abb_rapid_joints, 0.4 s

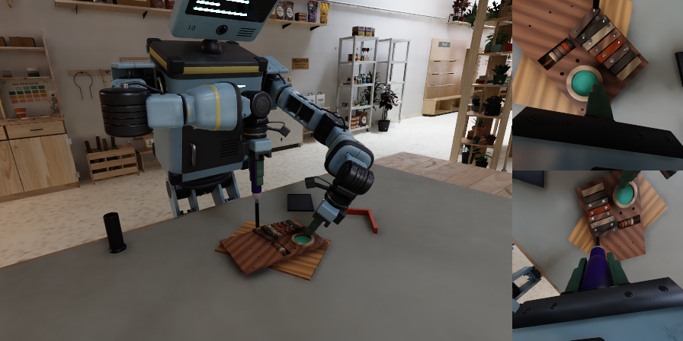R joints 106 20 -92 114 -95 89 15, 376 -28 194, 0 0 -100, 98 -18 0, 34. L joints 82 14 -76 56 94 -91 -111, 490 75 44, -46 -27 -85, -50 86 0, 0. Torso joints 457. Base. Camera 1022 -445 472, -80 51 -31, 55 83 -3
T_ROB_R: MoveAbsJ [106.3,19.6,-91.7,113.7,-94.7,88.8,14.6], vmax, fine, tool0;
T_ROB_R: g_MoveTo 34.0;
T_ROB_L: MoveAbsJ [82.3,14.4,-76.0,56.1,94.0,-91.4,-111.4], vmax, fine, tool0;
T_ROB_L: g_MoveTo 0.0;
Set_torso [456.7];
Set_base [0.0,0.0,0.0];

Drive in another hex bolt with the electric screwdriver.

T_ROB_R: MoveAbsJ [106.4,19.6,-91.6,113.6,-94.6,88.8,14.4], vmax, fine, tool0;
T_ROB_R: g_MoveTo 20.2;
T_ROB_L: MoveAbsJ [81.9,14.2,-76.4,55.7,93.6,-90.8,-111.6], vmax, fine, tool0;
T_ROB_L: g_MoveTo 0.2;
Set_base [-0.1,-0.1,0.0];
